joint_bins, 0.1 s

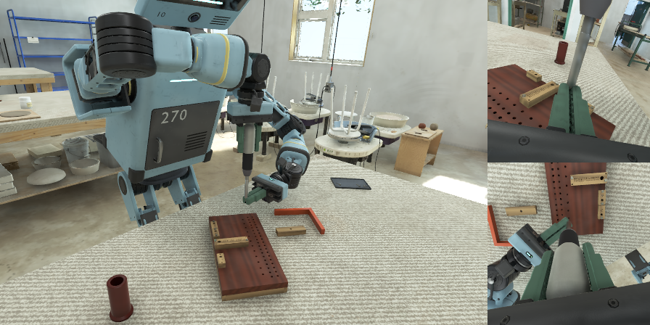R joints 128 14 -98 108 -75 82 116, 383 0 1044, 0 0 -100, -41 -91 0, 35. L joints 54 42 -70 102 -35 34 -104, 383 10 879, -1 -100 -8, -100 1 0, 2. Torso joints 456. Base. Camera 907 -564 1303, -64 67 -37, 71 70 4

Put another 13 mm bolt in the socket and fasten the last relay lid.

128 128 128 128 128 128 128 2 128 128 128 128 128 128 128 40 128 128 128 128
